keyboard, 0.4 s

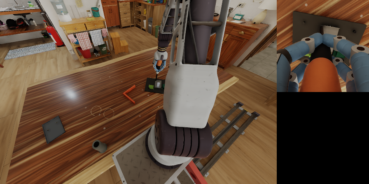R 162 451 626, 1 100 -1, 100 -1 2, 0, tips 20 -6 145, 18 5 146, -18 5 145, -18 -9 145. Base. Head -34 50. Camera 1355, 0 77 64, 100 0 0

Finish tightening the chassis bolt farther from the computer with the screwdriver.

> d2 s1 i1 j1
